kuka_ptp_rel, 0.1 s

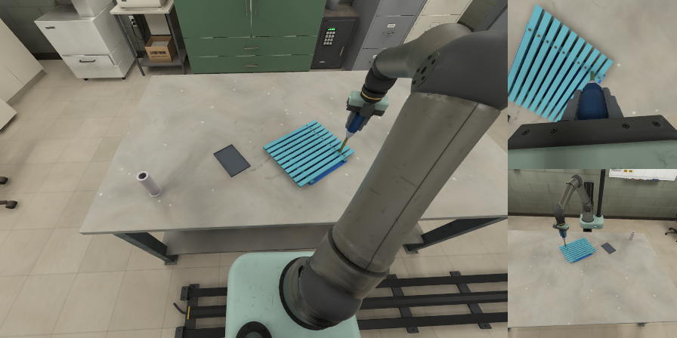R joints 32 28 11 91 -6 61 -3, 538 -225 174, 1 0 -100, -29 -96 0, 33. Torso joints 429. Base. Camera 4 149 670, 57 -1 -82, -2 -100 0

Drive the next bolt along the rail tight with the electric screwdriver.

GRIP(23.5)
